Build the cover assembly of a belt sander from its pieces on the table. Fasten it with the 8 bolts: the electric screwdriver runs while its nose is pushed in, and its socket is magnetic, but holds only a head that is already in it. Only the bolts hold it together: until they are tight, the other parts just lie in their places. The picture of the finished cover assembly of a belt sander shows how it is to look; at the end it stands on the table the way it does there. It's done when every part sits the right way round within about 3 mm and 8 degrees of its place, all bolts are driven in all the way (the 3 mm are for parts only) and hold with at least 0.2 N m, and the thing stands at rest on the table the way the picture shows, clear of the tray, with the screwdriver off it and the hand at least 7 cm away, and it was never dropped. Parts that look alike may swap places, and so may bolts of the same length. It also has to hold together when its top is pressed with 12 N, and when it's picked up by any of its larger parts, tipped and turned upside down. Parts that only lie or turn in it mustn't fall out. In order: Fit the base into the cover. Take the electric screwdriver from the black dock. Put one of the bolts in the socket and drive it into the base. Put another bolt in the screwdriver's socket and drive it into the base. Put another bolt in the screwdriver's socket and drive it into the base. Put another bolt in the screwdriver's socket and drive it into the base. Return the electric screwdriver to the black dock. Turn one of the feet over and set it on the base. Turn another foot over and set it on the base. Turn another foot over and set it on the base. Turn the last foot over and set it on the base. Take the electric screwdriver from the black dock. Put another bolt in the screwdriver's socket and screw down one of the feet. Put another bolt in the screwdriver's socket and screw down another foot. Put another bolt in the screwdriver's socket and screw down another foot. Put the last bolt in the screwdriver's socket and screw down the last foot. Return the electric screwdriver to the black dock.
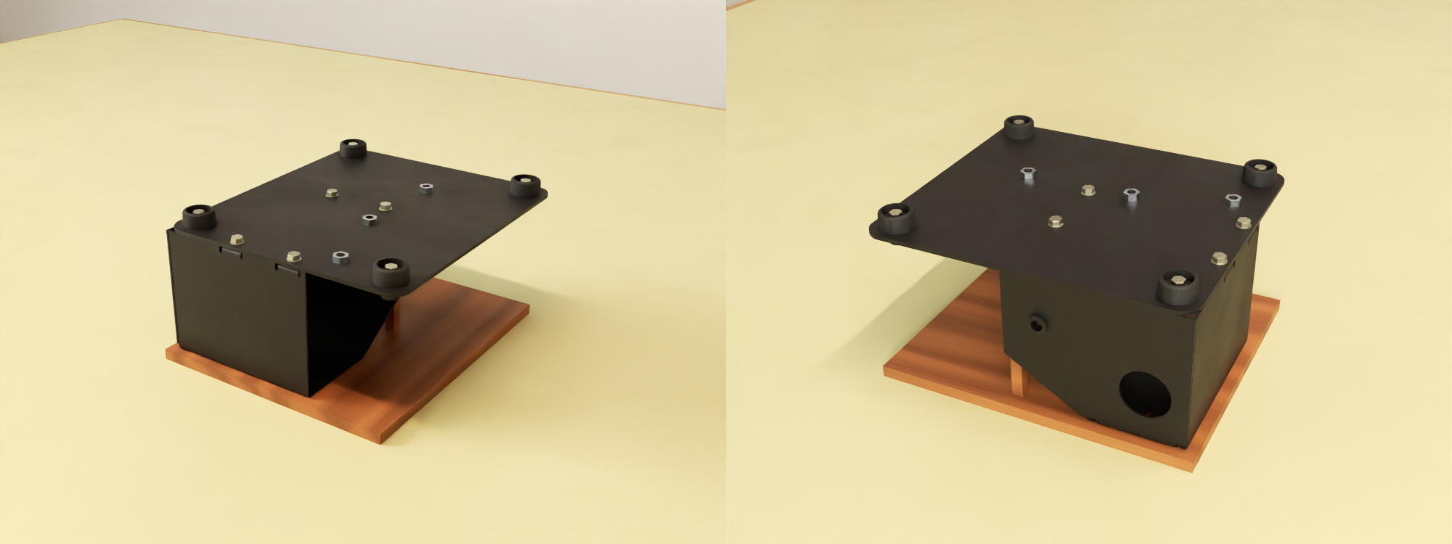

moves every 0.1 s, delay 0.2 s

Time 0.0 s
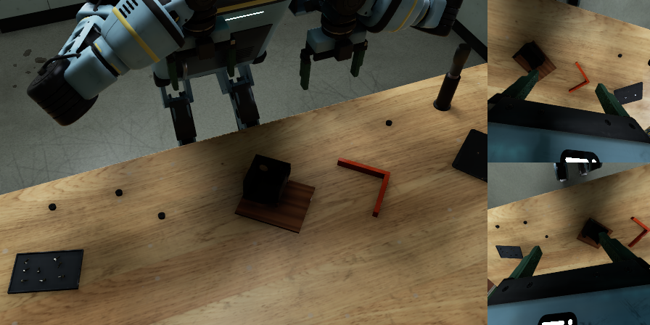C550 R481681456500600499594500534110e419662427 L548690465500600500594500534110e608669499

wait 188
R499501499500500500493 L500501499500498500500
R495503496e489497501 L498503497500488500500e502489504
R489506492500501500486e477493504 L496506494500478500495e502478507
R482511487500507500500e464491507 L493509490500472500500e500473506
R476515482500513500493e455492510 L491513487500470500495e497476502
R471516478500520500500e449490516 L489516483499467500500
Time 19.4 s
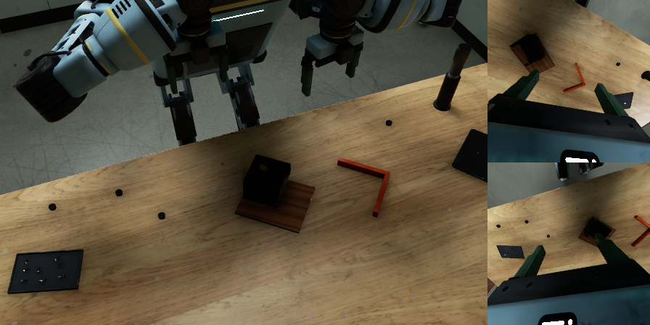C550 R477683454500600499595500532096e414660428 L547692463500600500584500555105e609664501

R468518476500526500492e448491520 L487519480499465500500e490497488
R466520476500529500500 L486523479500464501500
R467518475499531499493e459510517 L485520478499462500496
R467521475500534500500 L485524478500461500500
R468521475500535500493 L485522477499461500497
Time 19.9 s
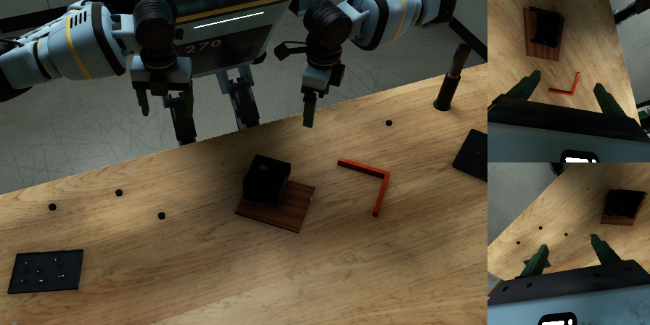C550 R460693442500600499599500488075e388658437 L540702453500600500533500594099e604659497

R468521475500536500500 L486524478500461500500
R468518474500536500493 L486521478499462500500
R467519474500538500500 L486522478499462500500
R467519475500538500493 L485522478499463501496
R467519475500538500500 L485523478500465501500
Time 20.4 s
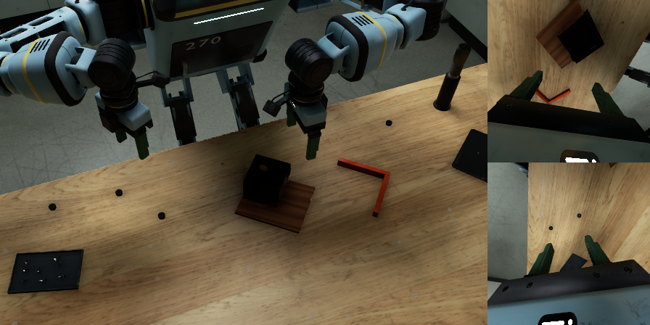C550 R442704428500600500569500428060e370666447 L532714441501600500461500592096e595662487

R467520476500538501493 L486522479500467500497
R467520476500538501500 L488523481500469500500
R467520475499537500493 L489522483499474500500
R467520475499536500500 L492520488499482500500e488507492
R467519476500535500492e492504510 L495517493499490500496
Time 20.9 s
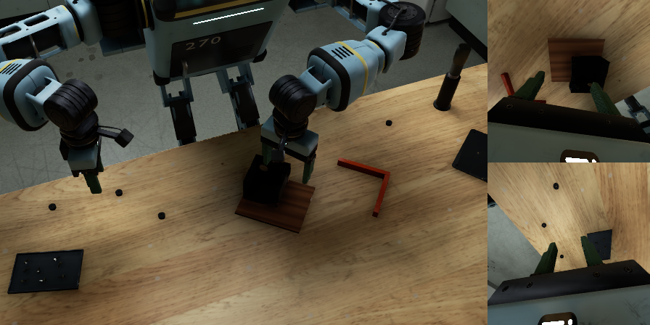C550 R423715415499600500503500400040e361671457 L524727430500600501414500550089e585668480

R467519476500533500500 L498513496500495500500
R468519475499531501493 L499508498
R467521475500530501500 L500507500
R468519475499527500493
R471517478499520500500
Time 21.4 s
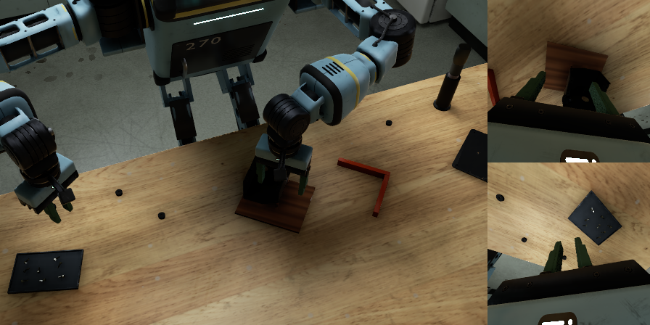C550 R404726402499600500442500419024e357674462 L522734427500600500407500537085e580671477

R476515481500514500493
R482511486500507500500
R488507491
R495503495499500501500
hold
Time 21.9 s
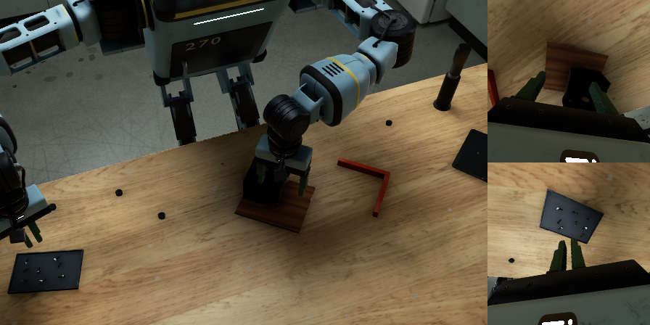C550 R390734392500600501421500439010e357675462 L522735427500600500407500538085e580671477

R500500500
hold
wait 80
R500500500500499500500
R500503498500491500500 L504495501
R500507496500480500500 L509490503
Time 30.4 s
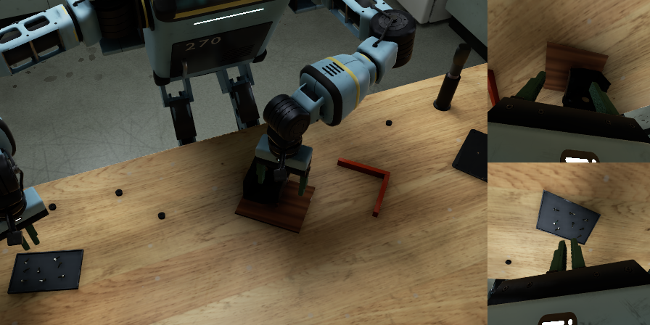C550 R389735391499600500421499438010e357676461 L522735427500600500407500538085e580671477

R501512493500472500500 L522490507500498500500
R501516490500467500500 L537493512500496500500
R501520488500464500500 L547496514500493500500
R501523486500463500504 L551498515500490500500
R500522486500465500500 L552499515500488500500
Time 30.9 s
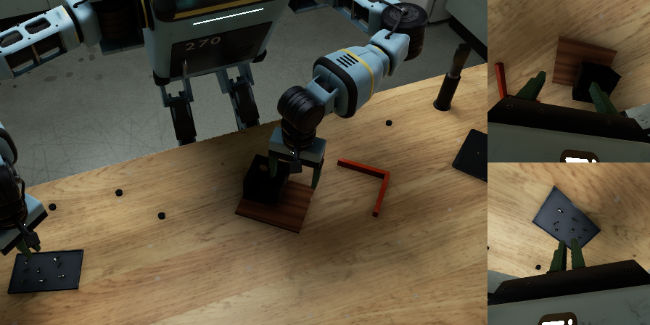C550 R389740388499600500451499413010e359677459 L532731430500600500406500535085e589669482

R500520487500467500500 L552499514500487500500
R500515490500475500500 L551500514501486500500e528497531
R500511493500483500500e506501494 L552501514501485500500
R500506497500491500500 L552500515500484500500
L552499515500484500500
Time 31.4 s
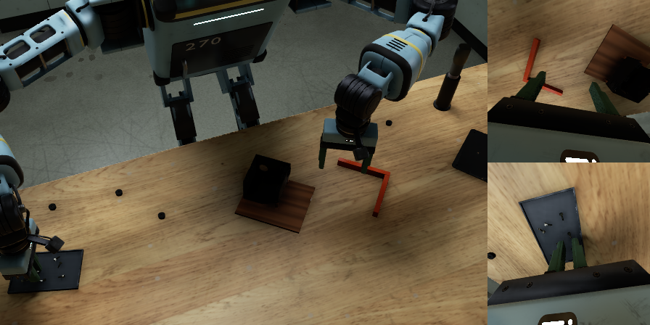C550 R390751381499600501511501401014e365682453 L560730437500600500401500513085e607669498

R500501500500500500503 L552502516501484499500
L552500515501484499500
R500500500 L552500514500483500500
R500500500500500500494 L552500515500483500500
L552500515500483500500e509499525
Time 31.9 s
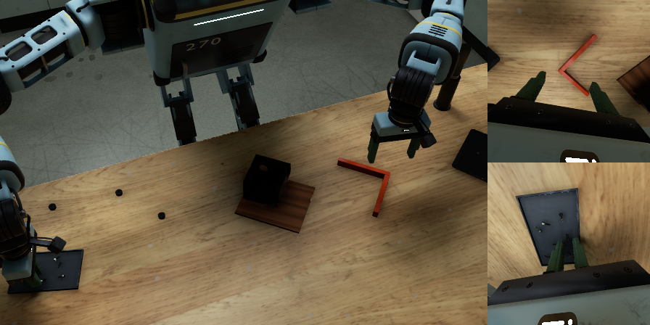C550 R390752380499600501519501402017e366681452 L589730445500600500402500482085e619669516

L551501514500483499500
L552501514500483499500
L551501514500484500500
L552499514500484500500
L552500515500485500500
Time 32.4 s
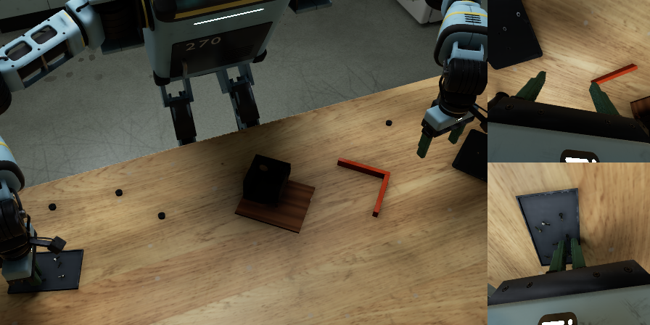C550 R390752380499600501519501402011e366681452 L618731452500600500413500452085e624670529

L552501515500486499500e501499507
Re500500501 L551503514500486499500
L551509514500487499500
L548519514501488500500
L535526509500490500500
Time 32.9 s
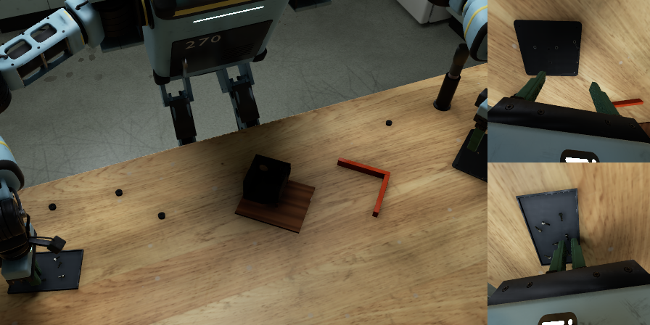C550 R390752380499600500518500402011e366680452 L647731459500600500430500429085e625671534

L519535505500494499500
L508532502500497499500
L502523500
L500513499
hold
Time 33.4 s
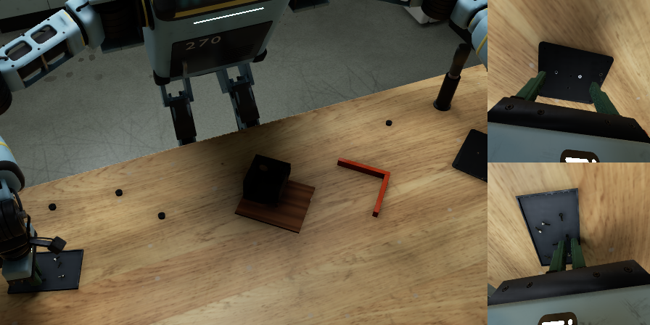C550 R390752380499600501519501402011e366681452 L663746464499600501442500419085e624678529

hold
hold
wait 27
L499501501
L499504501500499500500
L499505501500498500500
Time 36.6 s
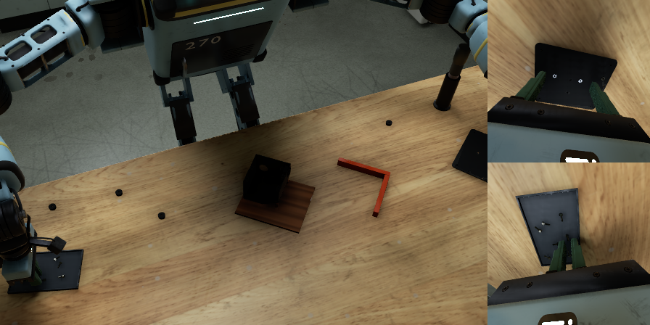C550 R390752380499600501519501402011e366681452 L663749464500600500442500419085e624679529

L498505501
L498505501500499500500e501498502
L499506501
L500505500
R500499500 L501505500
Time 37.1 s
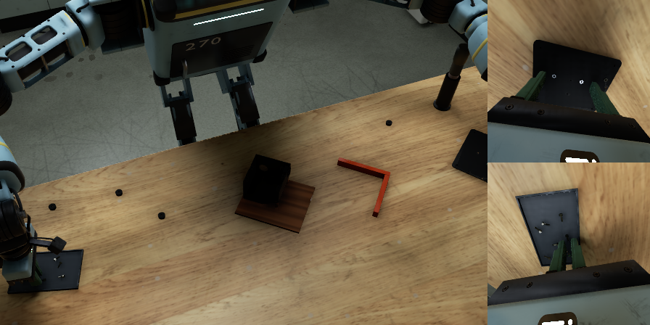C550 R390752380499600501519501402011e366681452 L662752464500600501444500417085e624679529

L500506500
L499506500
L500505500
L500505500
L500500500
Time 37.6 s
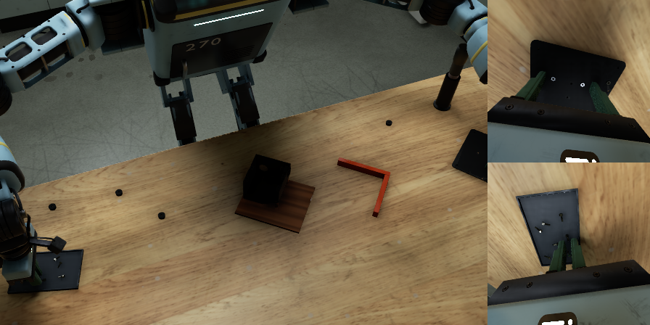C550 R390752380499600500519501402011e366682452 L662755464500600500444500417085e624680529

hold
hold
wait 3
L500500500500500500460
L500500500500500500460
L501500500500500500460
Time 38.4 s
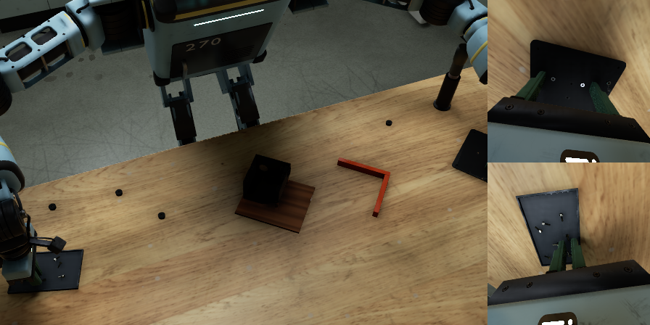C550 R390752380499600501519501402011e366682452 L662755464500600500444500417085e624681529

L501500500500500500460
L500500499500500500490
L500501499500500500490
L500501499500500500490
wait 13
L500500499
L500498499
L500495499
L500490500
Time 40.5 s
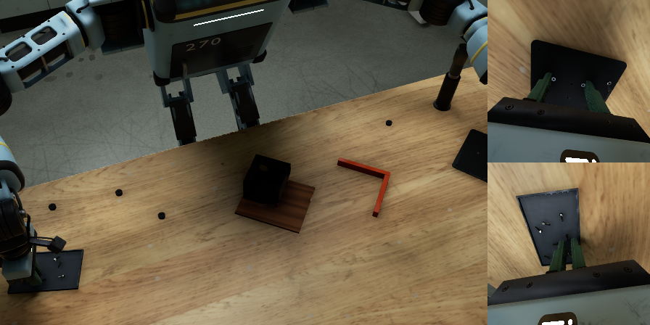C550 R390752380499600501519501402011e366682452 L662755464500600500444500417063e624681529

L500486501
L500481501
L499475500
L497466499500501500500
L491463498500503500500
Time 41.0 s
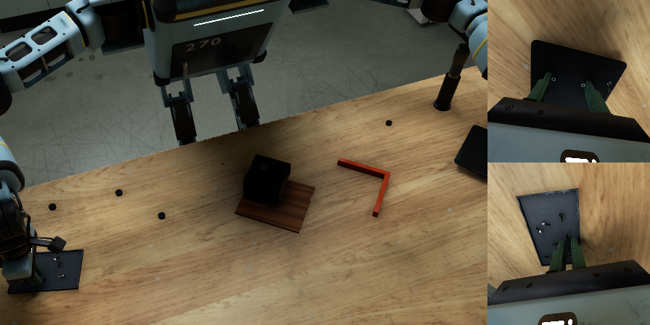C550 R390752380499600501519501402011e366682452 L662749464500600500444500417063e624678530

L479466494500506500500
L468475490500509500500
L460484487500511501500
L457490487500511501500
L456494486500512501500e499495497
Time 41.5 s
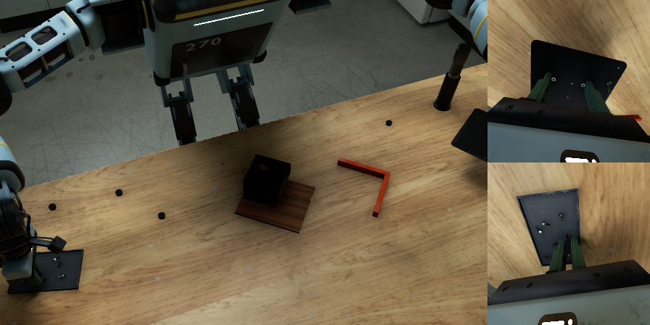C550 R390752380499600501518501402011e366682452 L653733462501600500436501423063e626672534

L456496486500513500500
L456498487500513500500
L456499488501514501500
L456497487500515501500
L456498487500514501500e496496485
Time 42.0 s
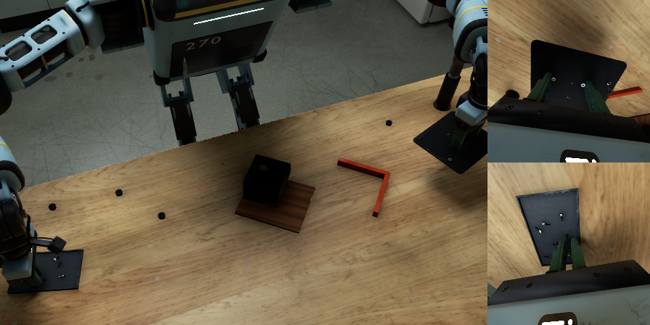C550 R390752380499600501519501402011e366681452 L629730455501600500420501440063e625671532

L457498488500514500500
L457497488500515500500
L457497488500515500500
L457498488500515501500
L457498487500515501500e490496476
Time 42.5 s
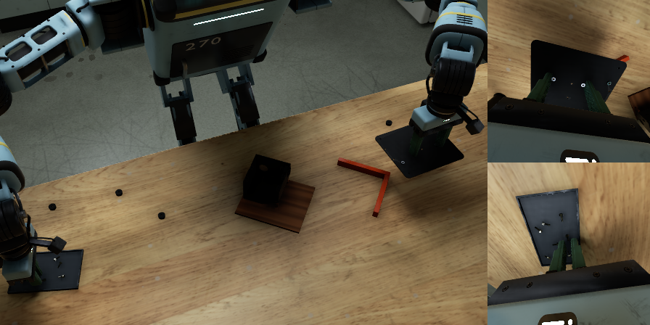C550 R390752380499600501519501402011e366681452 L605729449501600500407501464063e623669524

L457498487500515500500
L456497487500515500500
L456497487500515500500
L457498488500514500500
L456498488500514500500e481496472
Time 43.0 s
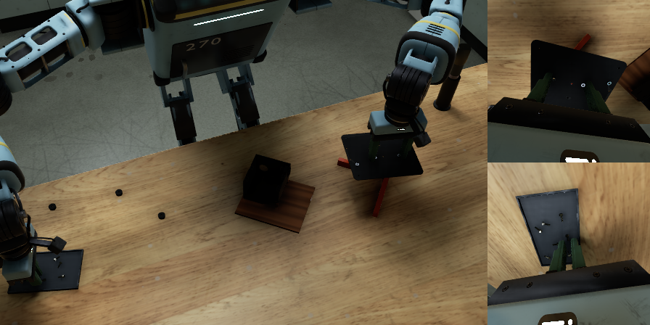C550 R390752380499600501519501402011e366682452 L581728442500600500400500493063e616668511

L456498488500513501500
L457497487500512501500
L457498487501512500500
L457498488500512500500
L457498488500511500500
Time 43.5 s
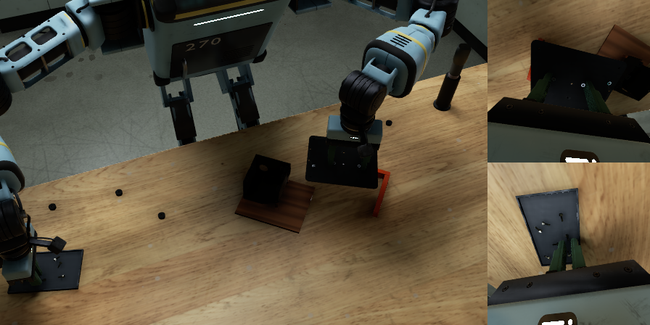C550 R390752380499600501519501402011e366682452 L557728436500600500402500518063e605668496

L457499488500509500500e470497475
L456500488500505500500
L459502488500503500500
L467506490
L477512493
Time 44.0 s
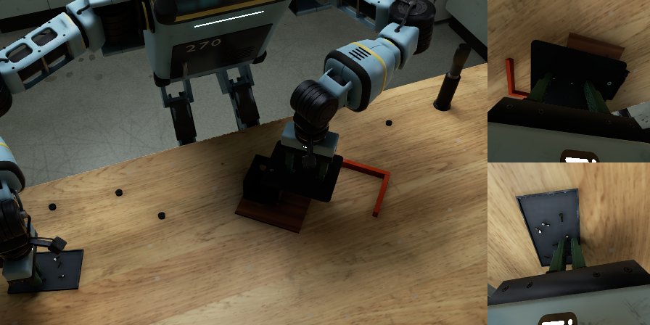C550 R390752380499600501519501402011e365682452 L535728430501600500406500535063e589667482

L488513496
L496510499
L500505500
hold
hold
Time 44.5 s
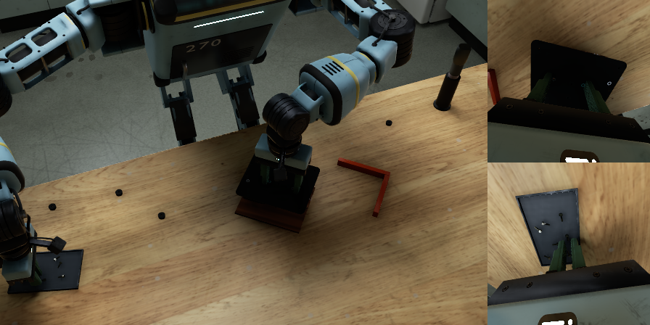C550 R390752380499600501519501402011e365682452 L522734427500600500407500537063e580671477

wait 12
L500501501
L500503502
L500503502500499500500
L500503502
L500503501
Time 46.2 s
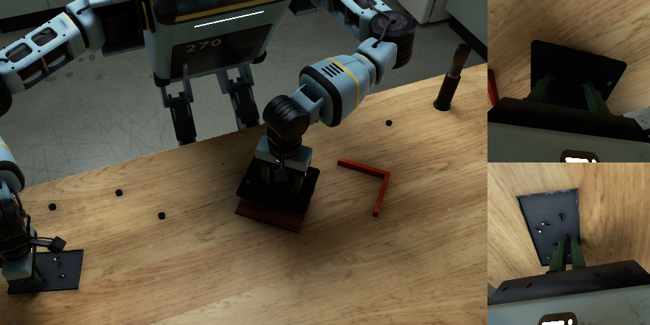C550 R390752380499600501519501402011e365682452 L522735427500600500407500537063e580672477

L500503500
L500503500
L500503501
L500503501
L500499500
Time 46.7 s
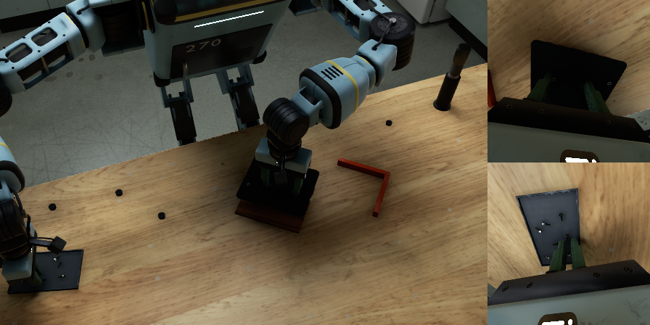C550 R390752380499600501519501402011e365682452 L522737427500600500407500536063e580673477

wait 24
L499498501
L499497501
L500499501
L500501500
L500501500
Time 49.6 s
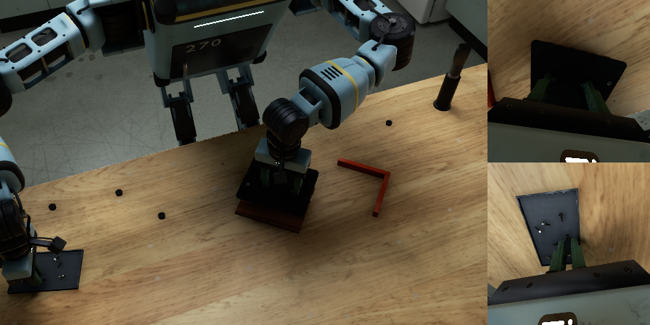C550 R390752380499600501519501402011e365682452 L522737427500600500407500536063e580673477

L500500500
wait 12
L500499500
L500497500
L501498500
L501500500
L500501500
hold
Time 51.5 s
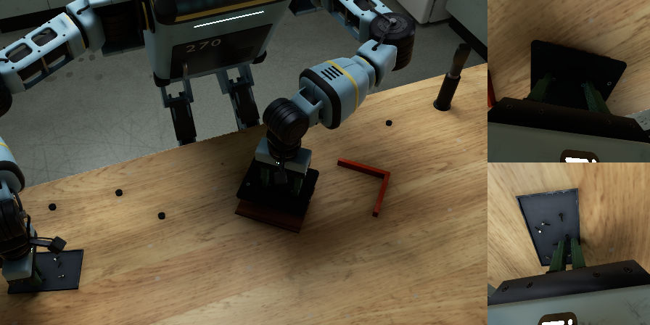C550 R390752380499600501519501402011e365682452 L522737427500600500407500536063e580673477

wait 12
L500501500500500500520
hold
hold
hold
hold
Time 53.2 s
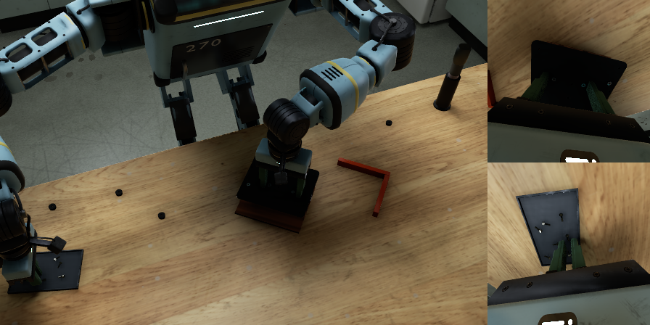C550 R390752380499600501519501402011e365682452 L522738427500600500407500536081e580673477

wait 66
L500498501
L500494501
L500489500
L501487500500500500503
L506489504
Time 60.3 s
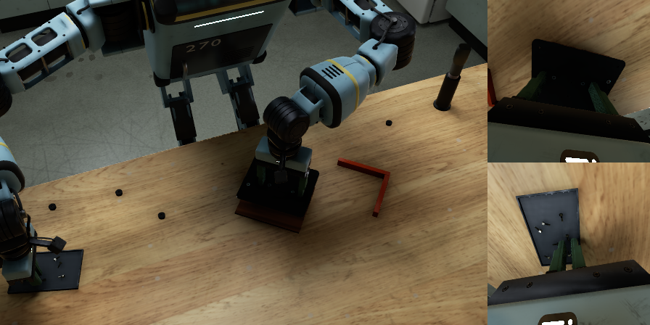C550 R390752380499600501519501402011e365682452 L522736428500600500407500536083e581672477

L513492510500500500494
L523492517500501500500
L531491523500503500493
L537489528500505500500
L540488530500506500500
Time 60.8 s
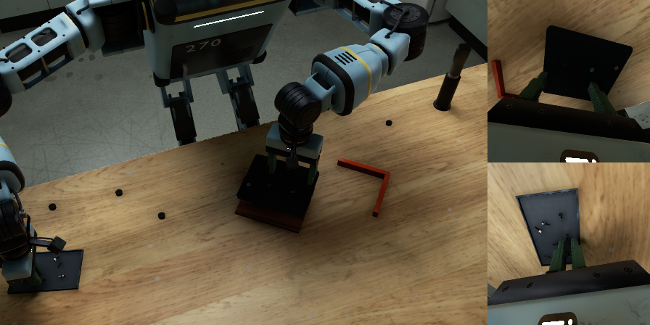C550 R390752380499600501519501402011e365682452 L528731432500600500407500536080e587669481

L539488530501507500500
L539488530501508500497e532492536
L539488529501508500507
L540488530501508500500
L540488531500509500500
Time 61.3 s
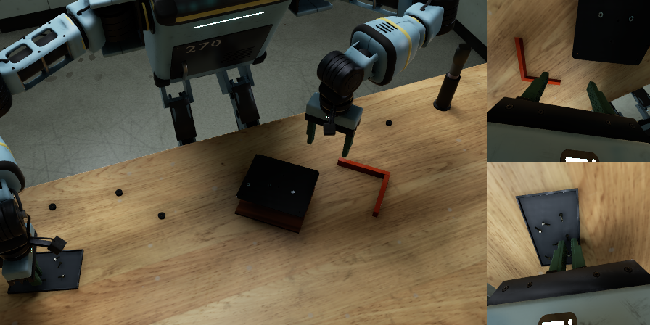C550 R390752380499600501518501402011e365683452 L549725447500600499412500548075e607666498

L540489532500509500497
L540488531501510500507e519497547
Re500498500 L540488530501510499500
L540488530500509499500
L540488531500509500497
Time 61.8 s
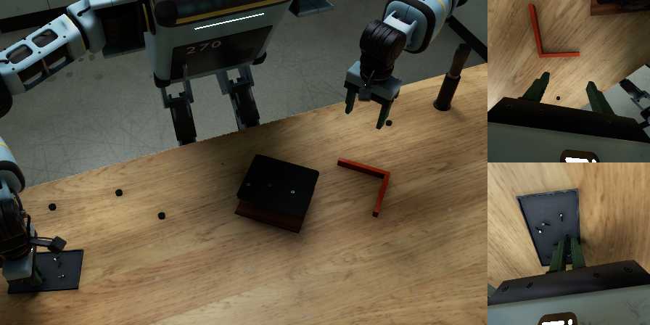C550 R390752380499600501519501402011e365683452 L574717465500600500423500564072e622665523

L540489532501510500500
L539488531501510500500
L539488530501509500500
L540488530501509499500
L540489531500509499500
